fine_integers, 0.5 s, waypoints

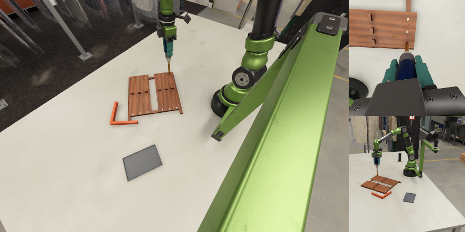R 386 5 163, 0 3 -100, 86 -51 -1, 34. Camera 19 448 528, 28 -38 -88, -80 -59 0
38571,534,16348,-27045,-15506,-235,3397

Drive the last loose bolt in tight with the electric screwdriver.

38570,535,15888,-27058,-15528,-272,97
